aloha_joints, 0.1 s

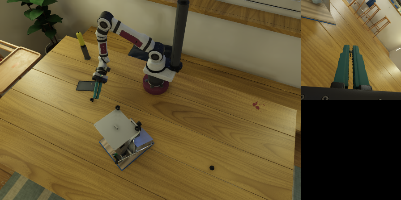R joints 77 53 120 58 88 -56, 298 -247 107, 92 28 -28, 39 -71 58, 6. Camera 768 315 1054, -51 -23 -83, -41 91 -1
[1.341, 0.918, 2.094, 1.008, 1.539, -0.975, 0.07]

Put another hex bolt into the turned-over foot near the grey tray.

[1.353, 0.946, 2.111, 1.083, 1.557, -0.905, 0.00]
